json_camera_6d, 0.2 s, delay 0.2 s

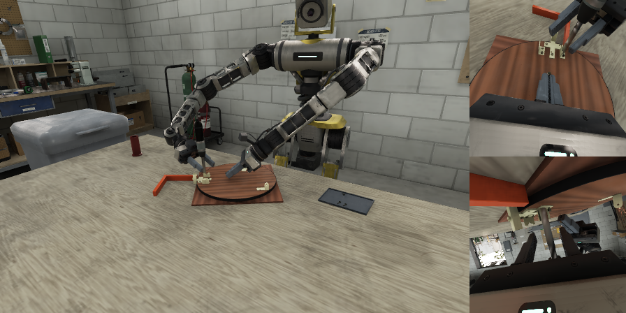R -106 34 1031, 70 56 -45, 68 -32 66, 46. L -18 64 1020, -76 59 28, 5 -37 93, 2. Base. Camera 481, -4 -93 -37
{"right": {"position": [-0.106, 0.034, 1.031], "rotation": [-0.224, 0.767, 0.601, 0.681, -0.318, 0.660], "gripper": 0.046}, "left": {"position": [-0.018, 0.064, 1.020], "rotation": [-0.652, -0.718, -0.245, 0.054, -0.366, 0.929], "gripper": 0.002}, "base": [0.000, 0.000, 0.000]}

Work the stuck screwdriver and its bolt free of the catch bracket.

{"right": {"position": [-0.127, 0.023, 1.048], "rotation": [-0.224, 0.767, 0.602, 0.679, -0.320, 0.661], "gripper": 0.046}, "left": {"position": [-0.018, 0.064, 1.020], "rotation": [-0.652, -0.718, -0.245, 0.054, -0.366, 0.929], "gripper": 0.000}, "base": [0.000, 0.000, 0.000]}
